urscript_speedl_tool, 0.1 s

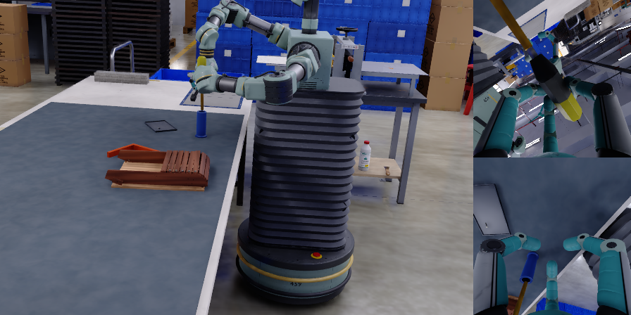R -107 504 2278, 1 100 0, 100 -1 -8, 40, tips 0 -28 132, 24 14 133, -24 14 132. L -108 395 2109, -10 7 99, -99 0 -10, 26, tips 0 30 147, 8 -13 142, -11 -13 141. Base. Camera 652, 2 33 94, 100 -5 0

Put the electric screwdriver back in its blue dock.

speedl(in_tool([0.000, 0.000, 0.000, 0.00, 0.00, 0.00]), a=5) # right
rq_move(184) # right
set_thumb([0.000, 0.000, 0.000]) # right
set_index([0.000, 0.000, 0.000]) # right
set_middle([0.000, 0.000, 0.000]) # right
speedl(in_tool([0.029, 0.003, -0.006, 0.00, 0.00, 0.00]), a=5) # left
rq_move(235) # left
set_thumb([0.000, 0.000, 0.000]) # left
set_index([0.000, 0.000, 0.000]) # left
set_middle([0.000, 0.000, 0.000]) # left
set_base([0.000, 0.000, 0.00])
